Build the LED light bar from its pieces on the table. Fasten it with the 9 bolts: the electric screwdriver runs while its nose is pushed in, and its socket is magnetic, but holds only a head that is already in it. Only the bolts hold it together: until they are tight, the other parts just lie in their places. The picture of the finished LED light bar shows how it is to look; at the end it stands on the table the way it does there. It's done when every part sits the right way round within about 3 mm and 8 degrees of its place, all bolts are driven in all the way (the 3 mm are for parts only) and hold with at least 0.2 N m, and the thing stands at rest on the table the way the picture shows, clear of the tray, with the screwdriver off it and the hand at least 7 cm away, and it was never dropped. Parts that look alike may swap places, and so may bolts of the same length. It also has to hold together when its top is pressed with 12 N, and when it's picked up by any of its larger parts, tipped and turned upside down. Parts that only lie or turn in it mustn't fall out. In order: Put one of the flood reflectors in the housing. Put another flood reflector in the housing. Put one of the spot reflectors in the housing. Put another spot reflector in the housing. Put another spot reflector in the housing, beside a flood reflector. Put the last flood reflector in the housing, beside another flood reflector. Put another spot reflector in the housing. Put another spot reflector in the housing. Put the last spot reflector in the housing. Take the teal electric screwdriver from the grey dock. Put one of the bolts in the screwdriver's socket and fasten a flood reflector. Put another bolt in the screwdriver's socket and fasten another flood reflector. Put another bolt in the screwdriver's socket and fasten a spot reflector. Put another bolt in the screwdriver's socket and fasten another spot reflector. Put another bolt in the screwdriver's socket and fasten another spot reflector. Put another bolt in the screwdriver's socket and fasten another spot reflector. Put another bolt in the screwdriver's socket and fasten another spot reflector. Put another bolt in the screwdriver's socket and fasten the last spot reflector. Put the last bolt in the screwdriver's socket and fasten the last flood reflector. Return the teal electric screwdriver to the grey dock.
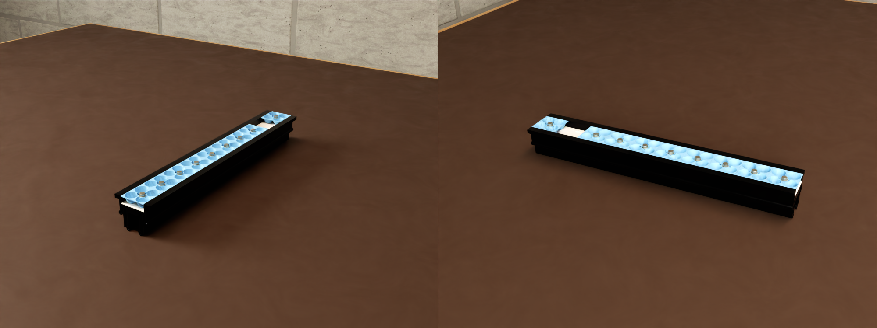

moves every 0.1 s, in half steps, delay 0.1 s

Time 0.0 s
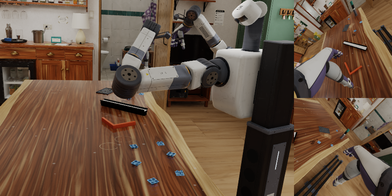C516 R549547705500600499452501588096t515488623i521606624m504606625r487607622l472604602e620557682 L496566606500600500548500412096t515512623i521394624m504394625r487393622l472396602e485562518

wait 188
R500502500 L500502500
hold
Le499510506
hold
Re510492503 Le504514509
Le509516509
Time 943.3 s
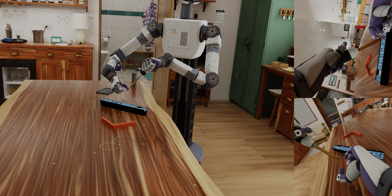C516 R477621707582554480476500403021t517522607i517572607m506543574r490540566l479539559e451584821 L503587686485553417587547514000t567404578i521468580m506474564r488475556l473473550e608602731

R475504417508540519500 L415496428483522448500
R476502414507540520500 L417500432482522451500
R480512423506536518500 L424510441483522456500
R484526440505528514500 L438522451486518463500
R490536458504520509500 L453530462489514474500
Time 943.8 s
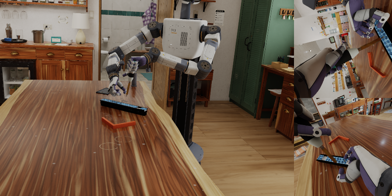C516 R471623687564566462448501415021t517522607i517572607m506543574r490540566l479539559e449579808 L481586669491544411600505492000t566404578i521468580m506474564r488475556l473472550e590581714

R494530475503514505500 L471528476493510483500
R497520490502508503500 L485520489496506491500
R499510498
hold
L501500502
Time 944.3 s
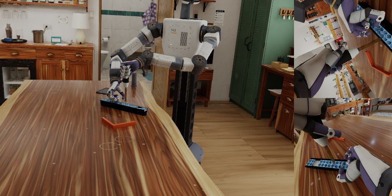C516 R469630681557570457439501421021t517522607i517572607m506543574r490540566l479539559e454583803 L474591662491539408598489485000t566404578i521468580m506474564r488475556l473472550e583575713

hold
hold
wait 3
L501500502502500499500
hold
hold
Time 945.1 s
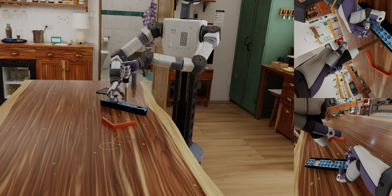C516 R469630681557570457439501421021t517522607i517572607m506543574r490540566l479539559e454583803 L474592662490539408598489485000t566404578i521468580m506474564r488475556l473472550e583575713

hold
hold
hold
hold
hold
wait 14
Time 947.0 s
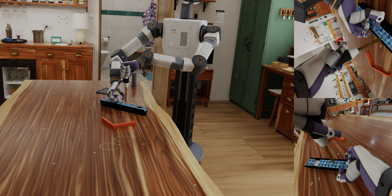C516 R469630681557570457439501421021t517522607i517572607m506543574r490540566l479539559e454583803 L474592662490539408598489485000t566404578i521468580m506474564r488475556l473472550e583575713

hold
hold
hold
hold
hold
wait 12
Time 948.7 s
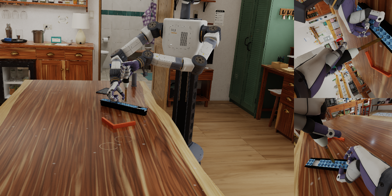C516 R469630681557570457439501421021t517522607i517572607m506543574r490540566l479539559e454583803 L474592662490539408598489485000t566404578i521468580m506474564r488475556l473472550e583575713

hold
hold
hold
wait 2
L500502503
L500504503
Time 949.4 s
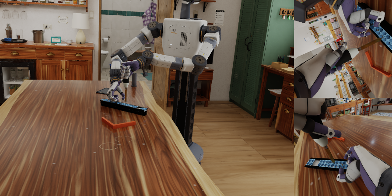C516 R469630681557570457439501421021t517522607i517572607m506543574r490540566l479539559e454583803 L474592662490539408598489485000t566404578i521468580m506474564r488475556l473472550e583575713

L500506503
L500506503
L500506503
L501504502
L501502502
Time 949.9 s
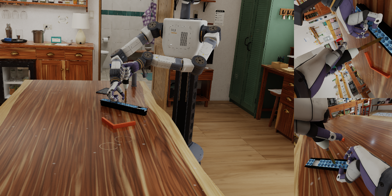C516 R469630681557570457439501421021t517522607i517572607m506543574r490540566l479539559e454583803 L474594663490539408598489485000t566404578i521468580m506474564r488475556l473472550e583576714

hold
L502502499
hold
L500502497
L499502498
L497500500
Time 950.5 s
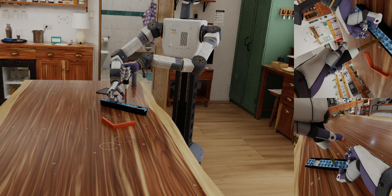C516 R469630681557570457439501421021t517522607i517572607m506543574r490540566l479539559e454583803 L474594663490539409598489485000t566404578i521468580m506474564r488475556l473472550e583576714

L497500502
L500500503
L502500503
L504500502
L503500498
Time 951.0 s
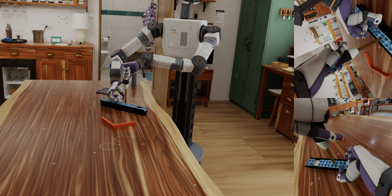C516 R469630681557570457439501421021t517522607i517572607m506543574r490540566l479539559e454583803 L474594663490539409598489485000t566404578i521468580m506474564r488475556l473472550e583576714

hold
L499498496
L496498498
L494500499
L496498505
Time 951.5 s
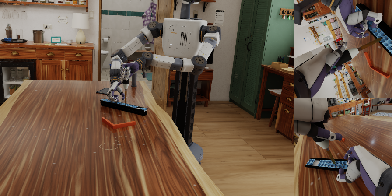C516 R469630681557570457439501421021t517522607i517572607m506543574r490540566l479539559e454583803 L474594662491540409598489485000t566404578i521468580m506474564r488475556l473472550e583576714

L499498506
L503498505
L504500502
L500500500
hold
